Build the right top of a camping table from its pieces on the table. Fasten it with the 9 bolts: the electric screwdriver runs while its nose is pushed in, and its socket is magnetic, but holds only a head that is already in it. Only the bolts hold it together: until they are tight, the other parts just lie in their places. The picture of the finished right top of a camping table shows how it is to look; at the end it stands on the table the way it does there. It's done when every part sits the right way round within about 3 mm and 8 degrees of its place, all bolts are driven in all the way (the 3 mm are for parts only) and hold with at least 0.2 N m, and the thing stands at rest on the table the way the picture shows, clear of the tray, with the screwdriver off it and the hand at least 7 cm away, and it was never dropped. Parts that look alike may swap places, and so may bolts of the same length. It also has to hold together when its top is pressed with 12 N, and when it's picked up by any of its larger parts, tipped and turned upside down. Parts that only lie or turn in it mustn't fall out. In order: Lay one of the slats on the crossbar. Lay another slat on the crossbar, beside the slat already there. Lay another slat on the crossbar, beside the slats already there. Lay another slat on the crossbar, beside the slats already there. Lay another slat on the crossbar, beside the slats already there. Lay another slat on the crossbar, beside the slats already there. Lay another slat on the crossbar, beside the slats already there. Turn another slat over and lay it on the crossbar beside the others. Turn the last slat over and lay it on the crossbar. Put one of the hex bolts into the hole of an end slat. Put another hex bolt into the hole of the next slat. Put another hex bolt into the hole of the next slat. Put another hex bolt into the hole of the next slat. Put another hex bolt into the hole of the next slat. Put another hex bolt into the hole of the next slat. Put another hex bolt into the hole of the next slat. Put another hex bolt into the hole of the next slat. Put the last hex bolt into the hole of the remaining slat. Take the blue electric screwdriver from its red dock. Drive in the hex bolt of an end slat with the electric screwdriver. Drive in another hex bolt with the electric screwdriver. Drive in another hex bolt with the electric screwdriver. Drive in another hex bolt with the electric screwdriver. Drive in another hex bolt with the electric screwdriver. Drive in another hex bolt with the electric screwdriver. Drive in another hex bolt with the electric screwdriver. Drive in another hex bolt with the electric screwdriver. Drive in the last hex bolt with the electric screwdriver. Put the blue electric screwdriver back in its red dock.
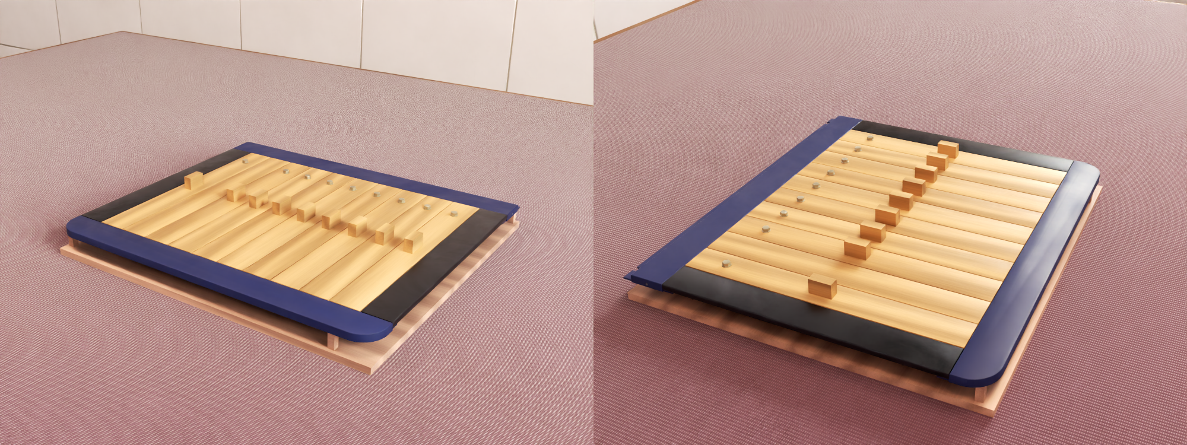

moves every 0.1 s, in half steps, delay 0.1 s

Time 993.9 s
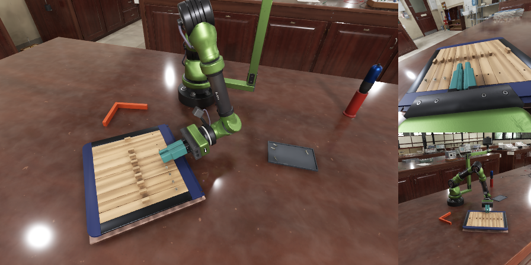C542 R474615354412520457456499590006e498531390

hold
hold
hold
hold
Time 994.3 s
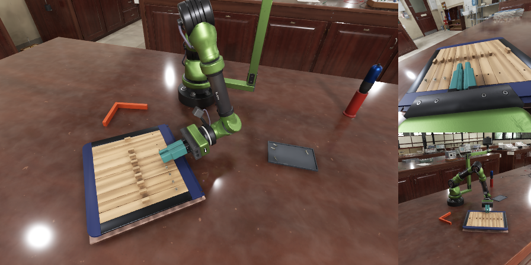C542 R474615354412520457456499590006e498531390

hold
hold
hold
hold
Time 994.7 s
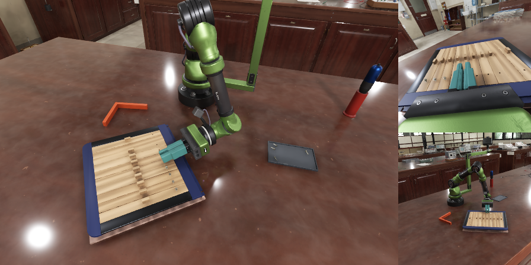C542 R474615354412520457456499590006e498531390

hold
hold
hold
hold
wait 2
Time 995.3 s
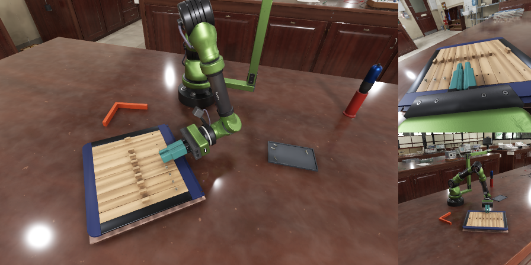C542 R474615354412520457456499590006e498531390

hold
hold
hold
hold
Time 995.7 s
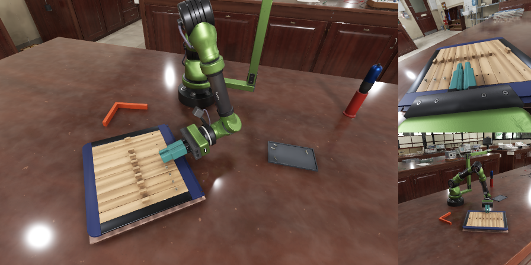C542 R474615354412520457456499590006e498531390

hold
hold
hold
hold
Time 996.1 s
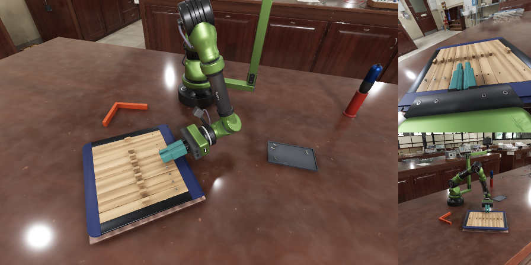C542 R474615354412520457456499590006e498531390

hold
hold
hold
hold
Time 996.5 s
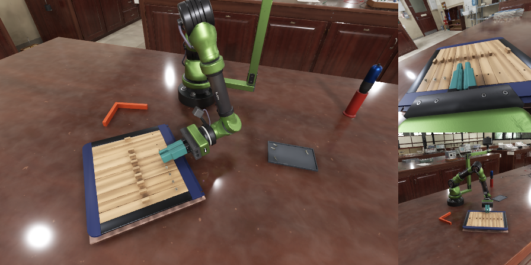C542 R474615354412520457456499590006e498531390

hold
hold
hold
hold
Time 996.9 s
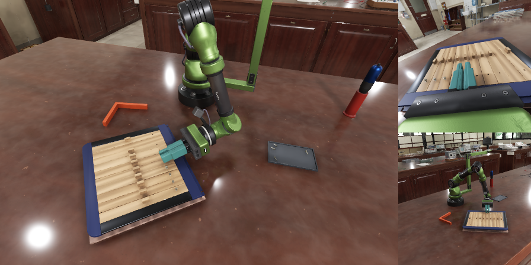C542 R474615354412520457456499590006e498531390

hold
R501504498
R501500498
R501496498501498496500
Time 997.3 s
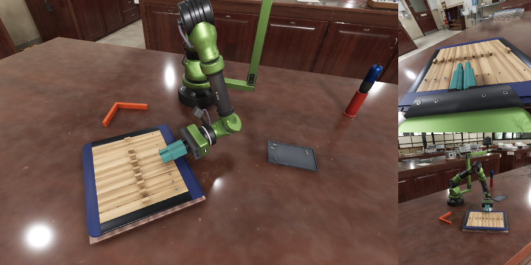C542 R474615354412521457456499590006e498531390

R500494500501500496500
R500496500501500496500
hold
R500502500
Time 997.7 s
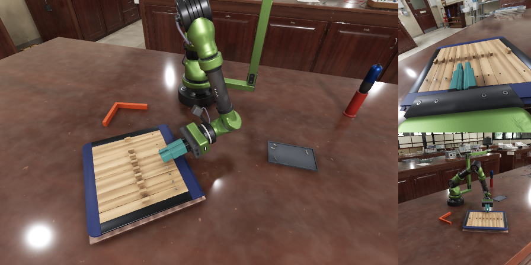C542 R474614354413523457456500590006e497529391

hold
R500504500
R500504500
R500504500
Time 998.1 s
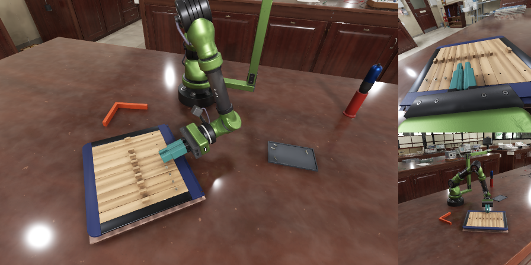C542 R474614354413523457456500590006e497530391

R500504500
R500504500
hold
hold
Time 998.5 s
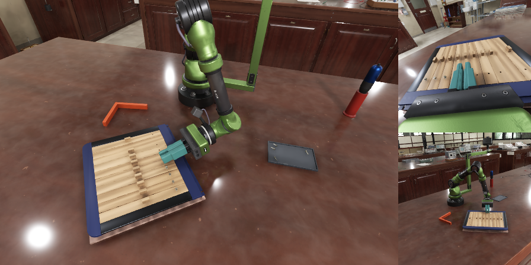C542 R474615354413523457456500590006e497530390

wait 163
R500500500500500500515
R500500500500500500505
hold
hold
hold
hold
hold
hold
